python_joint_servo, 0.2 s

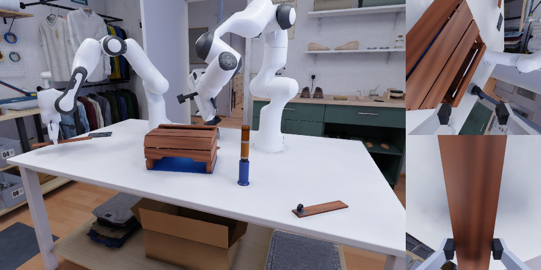R joints -35 33 -3 118 4 30 -3, 517 -729 55, 0 0 -100, 63 78 0, 49. L joints 19 -1 -2 131 49 77 -40, 451 97 293, -45 -64 -63, -34 -53 78, 62. Camera 1372 522 468, -88 -37 -29, -39 92 -1
right.servo_j([-0.616, 0.569, -0.060, 2.058, 0.070, 0.521, -0.045])
right.gripper.move(0.049)
left.servo_j([0.327, -0.012, -0.035, 2.278, 0.862, 1.352, -0.696])
left.gripper.move(0.062)

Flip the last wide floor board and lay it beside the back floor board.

right.servo_j([-0.593, 0.458, -0.079, 2.079, 0.031, 0.612, -0.051])
right.gripper.move(0.039)
left.servo_j([0.313, -0.059, -0.053, 2.368, 1.084, 1.364, -0.719])
